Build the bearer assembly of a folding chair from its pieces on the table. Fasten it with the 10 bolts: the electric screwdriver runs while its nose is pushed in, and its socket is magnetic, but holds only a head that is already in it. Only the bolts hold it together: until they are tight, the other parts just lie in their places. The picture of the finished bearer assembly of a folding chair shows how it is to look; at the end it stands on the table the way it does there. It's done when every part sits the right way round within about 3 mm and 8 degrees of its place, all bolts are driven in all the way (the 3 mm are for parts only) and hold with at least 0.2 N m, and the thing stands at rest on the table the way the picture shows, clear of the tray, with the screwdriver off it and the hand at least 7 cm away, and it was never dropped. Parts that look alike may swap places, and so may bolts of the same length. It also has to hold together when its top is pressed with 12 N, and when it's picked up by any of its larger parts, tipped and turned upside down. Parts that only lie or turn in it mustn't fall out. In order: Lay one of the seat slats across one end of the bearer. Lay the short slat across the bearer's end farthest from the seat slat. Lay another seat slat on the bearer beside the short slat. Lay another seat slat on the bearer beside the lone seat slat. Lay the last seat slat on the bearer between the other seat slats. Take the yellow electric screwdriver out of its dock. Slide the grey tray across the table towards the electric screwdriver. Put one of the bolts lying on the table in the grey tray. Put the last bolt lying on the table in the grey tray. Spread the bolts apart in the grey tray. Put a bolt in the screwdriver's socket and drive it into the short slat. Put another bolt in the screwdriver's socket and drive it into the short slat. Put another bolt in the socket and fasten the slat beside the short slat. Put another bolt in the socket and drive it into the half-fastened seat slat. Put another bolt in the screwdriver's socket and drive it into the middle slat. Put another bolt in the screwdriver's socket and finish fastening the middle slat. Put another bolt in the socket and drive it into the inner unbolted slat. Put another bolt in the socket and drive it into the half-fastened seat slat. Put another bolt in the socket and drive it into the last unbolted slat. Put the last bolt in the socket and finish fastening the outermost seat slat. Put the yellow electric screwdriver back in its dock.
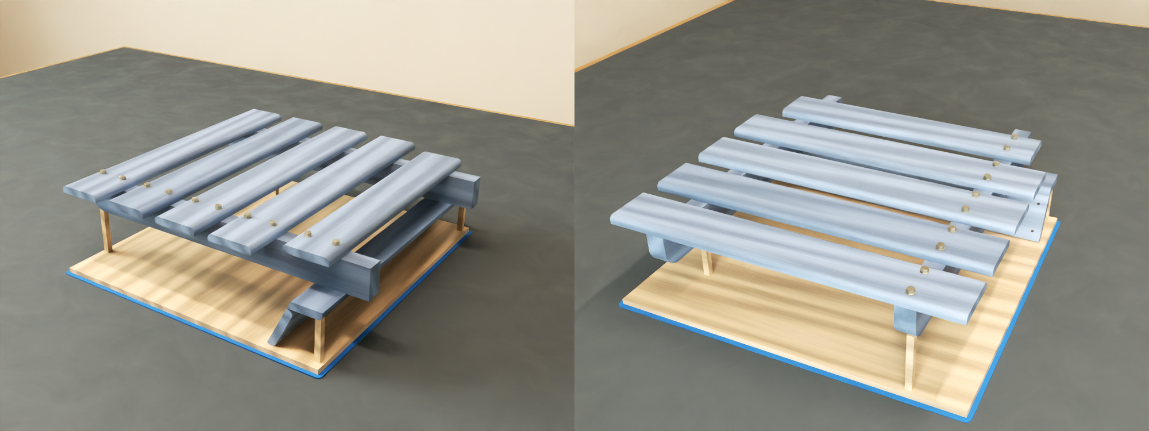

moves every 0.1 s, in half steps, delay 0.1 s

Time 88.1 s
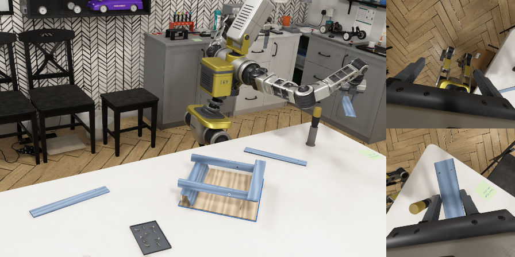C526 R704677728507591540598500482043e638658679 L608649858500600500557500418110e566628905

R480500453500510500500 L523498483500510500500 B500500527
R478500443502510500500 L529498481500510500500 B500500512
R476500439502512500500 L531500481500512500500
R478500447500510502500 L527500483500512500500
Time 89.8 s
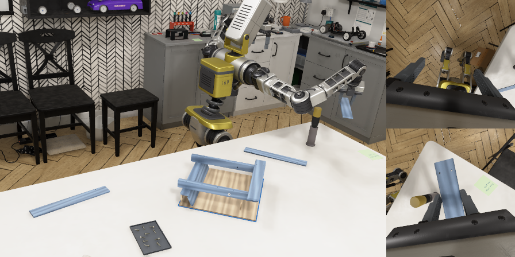C526 R699677720509591540597500477043e635664678 L611649855500600500553500415110e565627901

B473500500
B467500500
B461500500
B455500500
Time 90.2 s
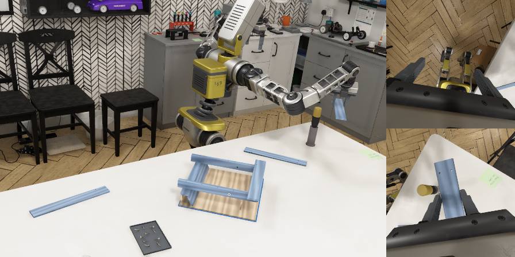C526 R688677713509591540597500477043e626664672 L600649848500600500553500415110e556627895

B451500500
B446500500
B442500500
B438500500
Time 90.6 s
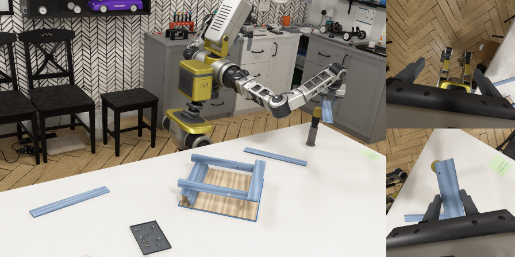C526 R670677702509591540597500477043e608664662 L581649836500600500553500415110e539627884

B434500500
B431500500
B429500500
B428500500
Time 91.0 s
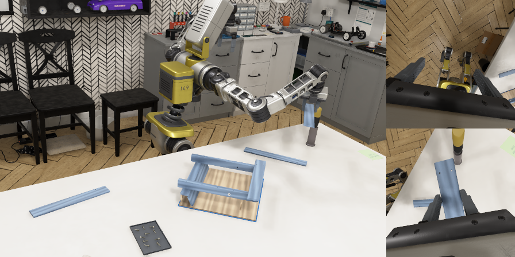C526 R645677687509591540597500477043e585664647 L557649822500600500553500415110e515627870

B426500500
B425500500
B425500500
B425500500
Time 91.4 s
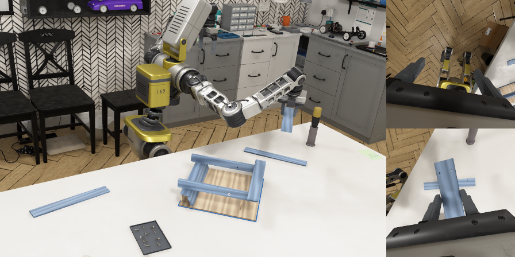C526 R622677673509591540597500477043e558664631 L533649807500600500553500415110e488627853

B426500500
B428500500
B430500499
B432500499
